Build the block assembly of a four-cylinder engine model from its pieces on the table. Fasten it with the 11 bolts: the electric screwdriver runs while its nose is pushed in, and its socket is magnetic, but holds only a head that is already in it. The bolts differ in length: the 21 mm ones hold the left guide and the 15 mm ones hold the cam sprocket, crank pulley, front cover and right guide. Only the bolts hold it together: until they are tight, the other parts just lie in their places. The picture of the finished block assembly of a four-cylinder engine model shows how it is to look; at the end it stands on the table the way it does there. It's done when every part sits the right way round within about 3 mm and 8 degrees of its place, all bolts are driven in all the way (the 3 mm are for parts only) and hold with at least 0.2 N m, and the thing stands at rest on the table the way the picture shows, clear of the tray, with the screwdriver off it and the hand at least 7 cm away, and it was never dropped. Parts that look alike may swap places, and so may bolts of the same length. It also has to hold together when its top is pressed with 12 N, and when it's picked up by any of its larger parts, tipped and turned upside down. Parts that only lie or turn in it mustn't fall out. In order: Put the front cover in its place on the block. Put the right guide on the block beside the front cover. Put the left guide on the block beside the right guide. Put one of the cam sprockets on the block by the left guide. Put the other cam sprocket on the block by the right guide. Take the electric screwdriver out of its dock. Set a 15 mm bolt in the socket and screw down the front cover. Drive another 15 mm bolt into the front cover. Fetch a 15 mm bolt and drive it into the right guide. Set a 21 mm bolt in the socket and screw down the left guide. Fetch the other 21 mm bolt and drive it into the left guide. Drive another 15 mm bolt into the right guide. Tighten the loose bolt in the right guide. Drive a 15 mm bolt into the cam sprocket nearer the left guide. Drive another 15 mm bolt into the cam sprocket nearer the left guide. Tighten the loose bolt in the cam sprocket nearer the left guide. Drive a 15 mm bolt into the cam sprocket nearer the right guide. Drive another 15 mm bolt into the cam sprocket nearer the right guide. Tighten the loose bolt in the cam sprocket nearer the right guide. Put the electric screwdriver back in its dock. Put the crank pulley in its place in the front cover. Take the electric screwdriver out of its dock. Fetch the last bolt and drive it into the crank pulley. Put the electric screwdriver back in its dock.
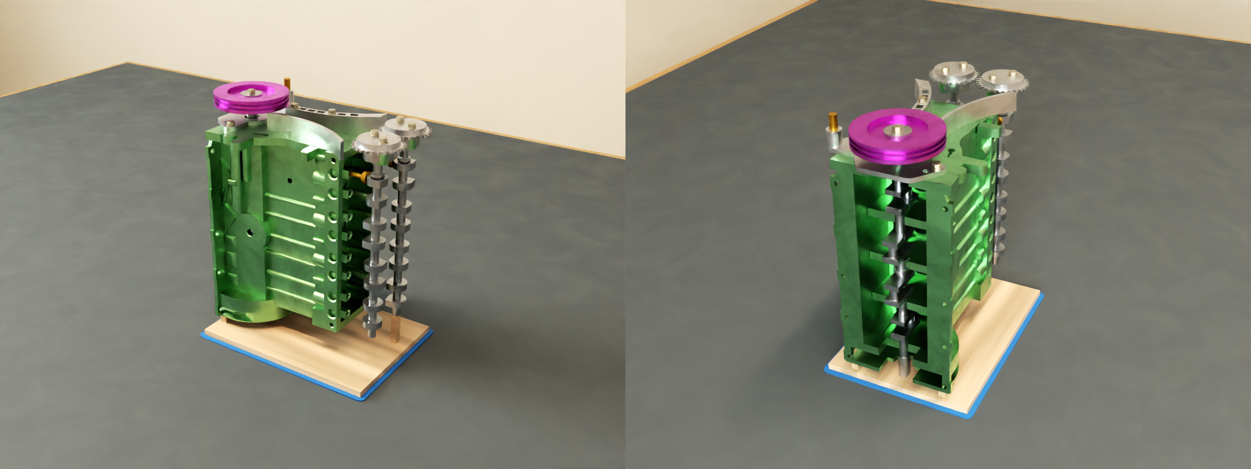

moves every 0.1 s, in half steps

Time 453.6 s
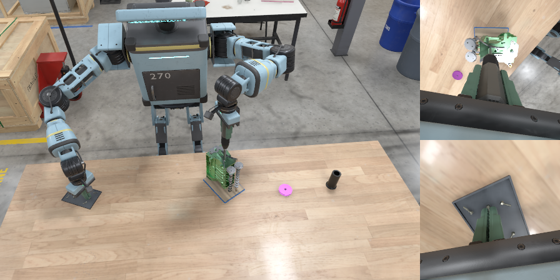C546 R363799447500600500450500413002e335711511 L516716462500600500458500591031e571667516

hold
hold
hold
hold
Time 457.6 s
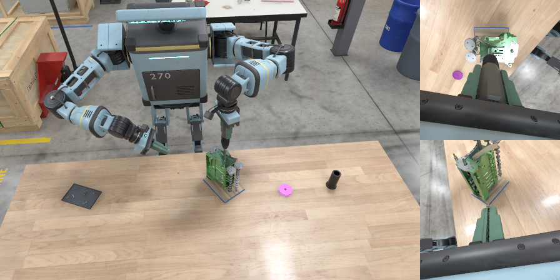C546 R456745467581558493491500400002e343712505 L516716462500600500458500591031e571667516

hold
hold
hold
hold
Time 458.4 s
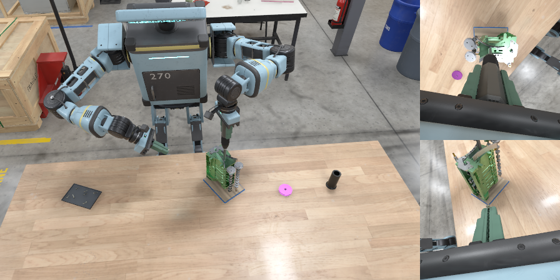C546 R456745467581558493491501400002e343712505 L516716462500600500458500591031e571667516

hold
hold
L503506500
L501504499
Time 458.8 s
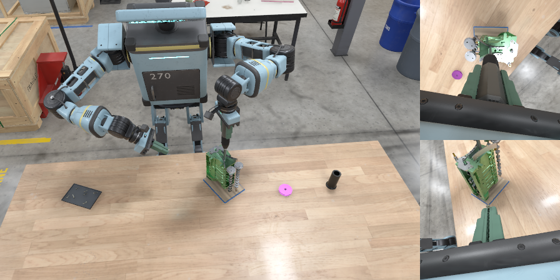C546 R456745467581558493491501400002e343712505 L516716462500600500458500591031e571667516

L499500499
L500498500
L500496500
L501496501
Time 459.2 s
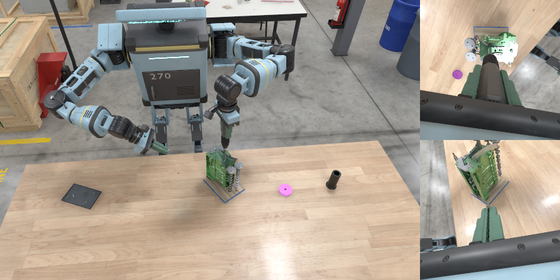C546 R456745467581558493491501400002e343712505 L515715462500600500458500591031e570666516

hold
L501496501
L501496501
hold
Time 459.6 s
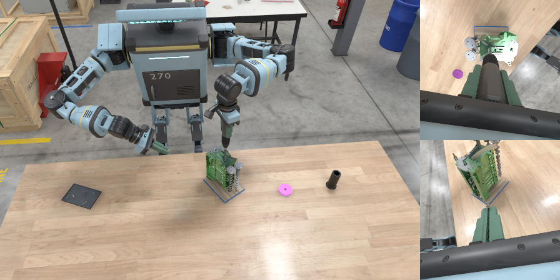C546 R456745467581558493491500400002e343712505 L516714463501600500458500591031e571666516

hold
hold
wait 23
L500500500
L500502500
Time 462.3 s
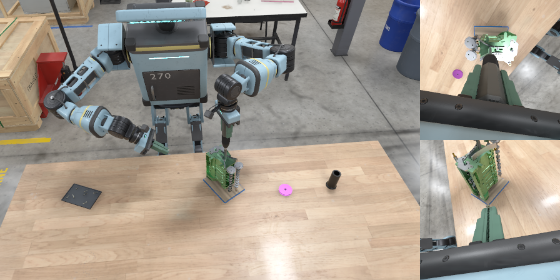C546 R456745467581559493491501400002e343712505 L516715462501600500458500591031e571666516

L500506500
L500506500
L500508500
L500512500
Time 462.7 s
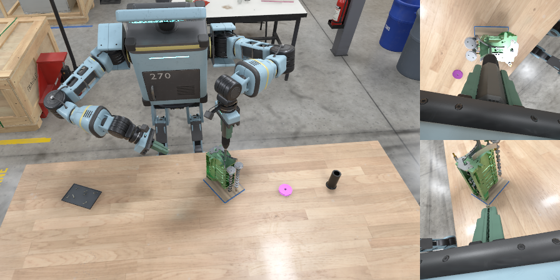C546 R456745467581558493491501400002e343712505 L516716462501600500458500591031e571667516

L500512500
L501510499
hold
L500508500
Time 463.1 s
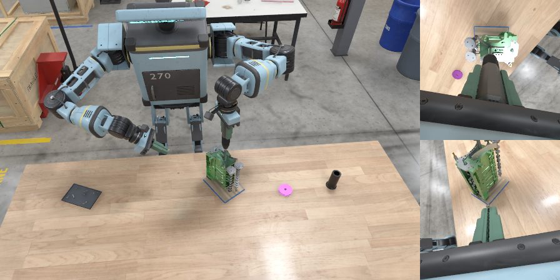C546 R456745467581558493491501400002e343712505 L516716462501600500458500591031e571667516

L499508501
hold
L499508499
hold
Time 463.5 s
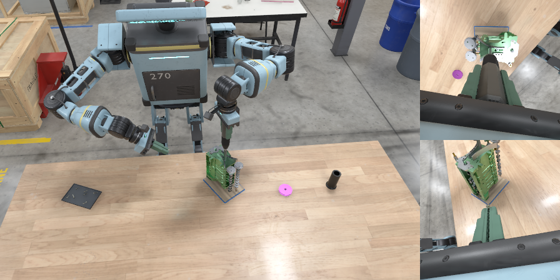C546 R456745467581558493491501400002e343712505 L516716462501600500458500591031e570667516

hold
L500506500
hold
L501506501
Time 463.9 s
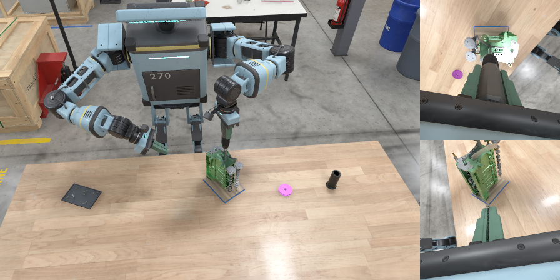C546 R456745467581558493491501400002e343712505 L516716462501600500458500591031e570667516

hold
hold
hold
hold
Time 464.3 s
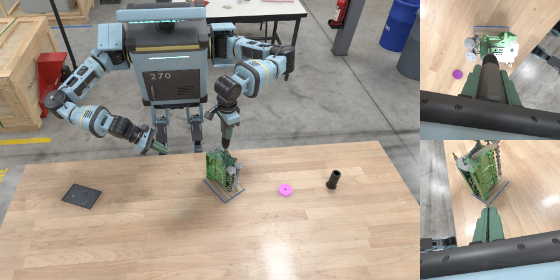C546 R456745467581558493491501400002e343712505 L516716462501600500458500591031e571667516

hold
hold
hold
hold
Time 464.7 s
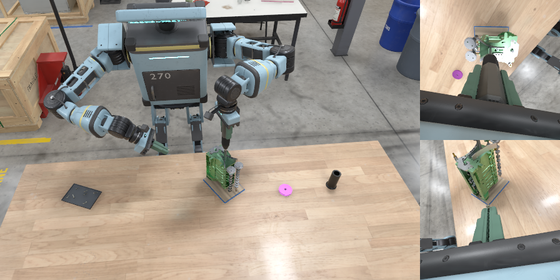C546 R456745467581558493491501400002e343712505 L516716462501600500458500591031e571667516

hold
hold
hold
hold
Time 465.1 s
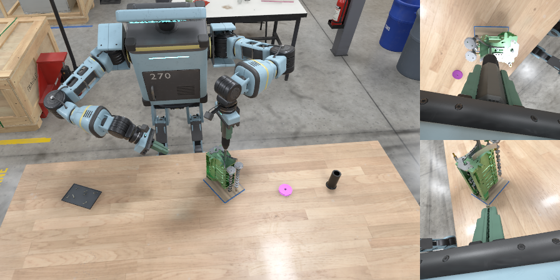C546 R456745467581558493491501400002e343712505 L516716462501600500458500591031e571667516

hold
hold
hold
hold
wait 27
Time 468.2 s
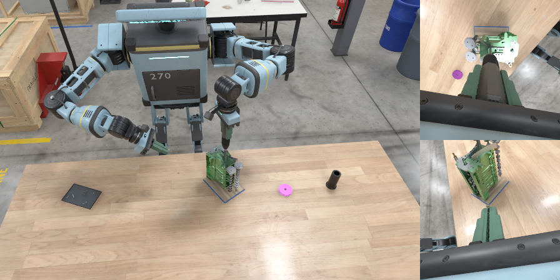C546 R456745467581558493491501400002e343712505 L516716462501600500458500591031e571667516

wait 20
L500504500
R507500501 L500502500
R516500501 L500498500
R530496503 L500490500
R540492504 L500478500
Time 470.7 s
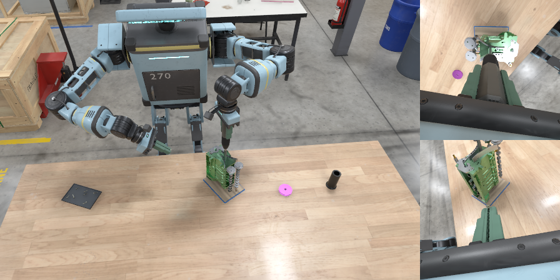C546 R460745467581558493491501400002e345713503 L516716462501600500458500591031e571667516

R545486504 L493462502500500506500
R545484504 L480456504500500511500
R537484501 L459460506502500527500
R523484499 L434462507503500541500
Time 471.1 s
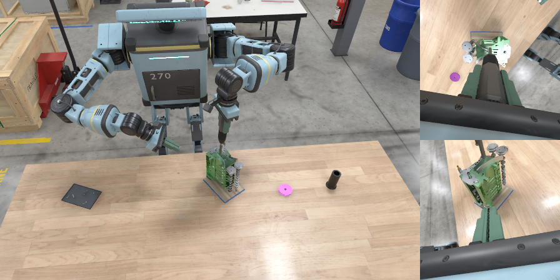C546 R468742468581559493491501400002e352713498 L513709463494600501458497591031e570665517

R513486498 L418470509505500551500
R507490501499500499500 L416472512505500554500
L435480511504500542500
L458486507501500528500
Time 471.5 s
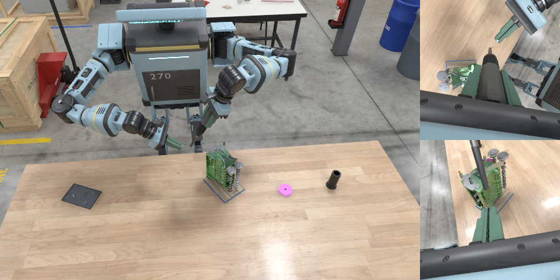C546 R471740468581558492491500400002e354712497 L495702465457590504463478590031e572671516

L479494502502500515500
L493498502500500506500
hold
R500500500 L500498500
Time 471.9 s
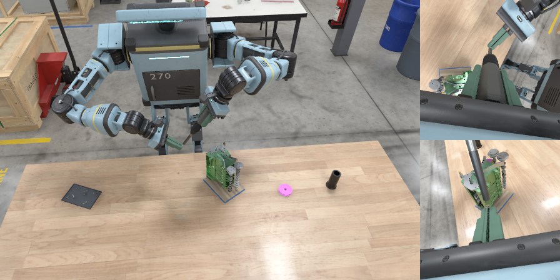C546 R471740468581558492491500400002e354712497 L492701466451587504465475590031e572672516

hold
hold
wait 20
R504494498
R511488497
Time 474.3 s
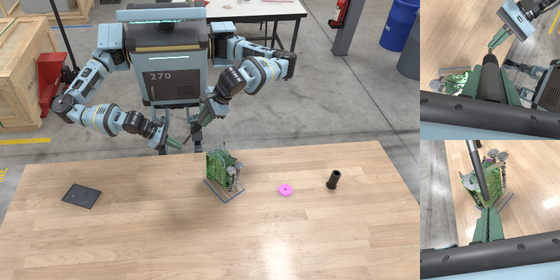C546 R471740468581558492491500400002e354712497 L492701465451587504465475590031e572672516

R510486498
R506488500
R500492500
R496492502
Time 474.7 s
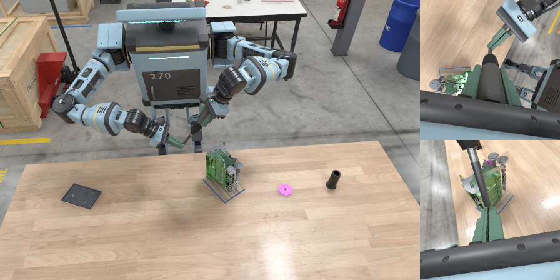C546 R472737467581558493491500400002e355711496 L492701465451587504465475590031e572672516

R500496500
R506500497
R506500500 L500500500500500500500
R500498506
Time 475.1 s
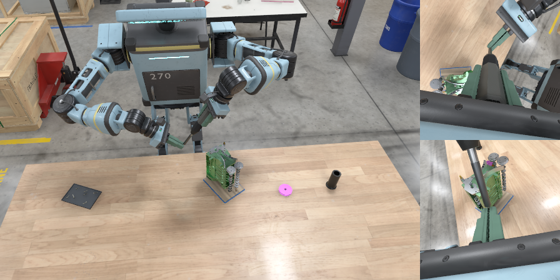C546 R473737467581558493491500400002e355711496 L493701465451587504464476590031e572672516

R496496504
R497496497
R503496497e500492497
R506496500
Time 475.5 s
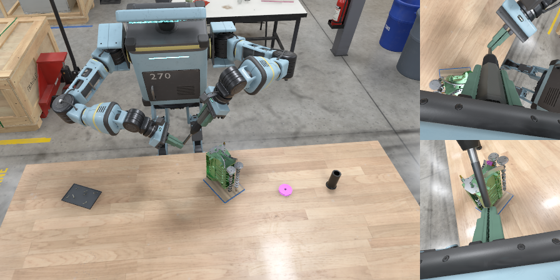C546 R472737467581558493491500400002e355710496 L492701465450587504465475590031e572672516

R509492502
R509490502
R506488503
R504490501
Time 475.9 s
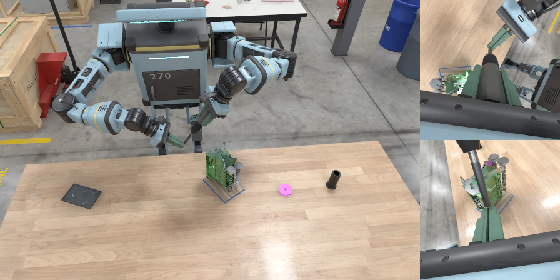C546 R473736467580559492490500400002e356709495 L493701465451587505465475590030e572672516

R506490500498500487500
R507490501498498479500
R506490503498498482500
R504492501
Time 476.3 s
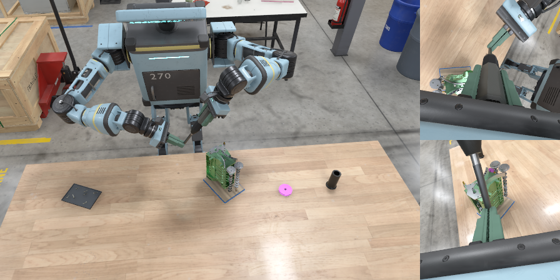C546 R474735467585552492491500400000e354712497 L493700465451587505465475590030e572672516

R501500501
R499506501
R499506501
hold
